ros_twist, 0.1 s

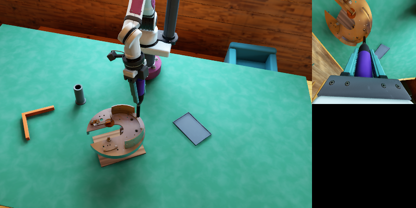R 411 56 264, 6 16 -99, -94 35 0, 35. Camera 1067 175 1042, -63 -6 -77, -18 98 7

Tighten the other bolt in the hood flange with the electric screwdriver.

twist: {linear: {x: -0.006, y: -0.008, z: -0.049}, angular: {x: 0.00, y: 0.00, z: 0.00}}
gripper: {position: 0.000}
